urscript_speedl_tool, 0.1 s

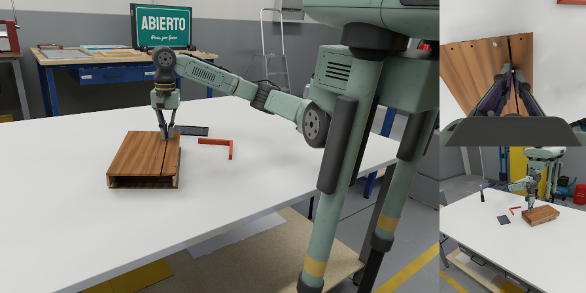R -154 378 949, 3 100 0, 100 -3 -4, 6. Base. Camera 460, 2 40 92, 100 -5 0

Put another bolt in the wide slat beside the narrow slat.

speedl(in_tool([-0.001, 0.002, -0.022, 0.00, 0.00, 0.00]), a=5)
rq_move(240)
set_base([0.000, 0.000, 0.00])
